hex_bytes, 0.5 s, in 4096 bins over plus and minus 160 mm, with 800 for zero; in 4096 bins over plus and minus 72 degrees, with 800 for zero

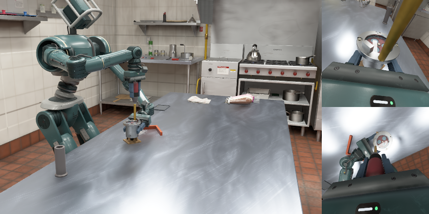R -126 318 1569, 1 100 -2, -61 -1 -79, 36. L -139 492 1528, -37 30 -88, -92 0 39, 63. Base. Camera 553, 0 24 97, 100 -1 0

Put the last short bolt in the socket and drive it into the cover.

80980076E7FD8037EEFFF7E67FF808800800800855800800800
